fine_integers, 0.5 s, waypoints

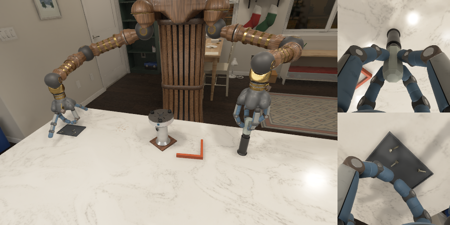R 618 -603 819, 0 0 -100, -11 -99 0, 8, tips 0 -14 163, 146 0 158, 0 14 162, -146 0 157. L 666 400 938, 1 0 -100, -8 100 0, 27, tips 0 22 178, 24 0 178, 0 -24 179, -23 0 178. Base. Camera 1384 189 1434, -83 -18 -53, -19 98 -5
61806,-60303,81900,-31356,1767,-20,827,0,-1386,16311,14553,-2,15779,-29,1400,16247,-14573,0,15732,66567,40032,93824,-1292,31337,38,2713,0,2239,17846,2396,-1,17816,-14,-2434,17866,-2295,2,17845,0,0,0

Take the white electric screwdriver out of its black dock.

61793,-60318,81890,-31359,1767,-22,837,0,-1425,16228,14578,-2,15756,-28,1429,16268,-14580,0,15725,66530,39964,95502,-1292,31337,25,1264,0,-98,16432,-728,19,15769,-23,882,15672,849,13,15727,6,8,2
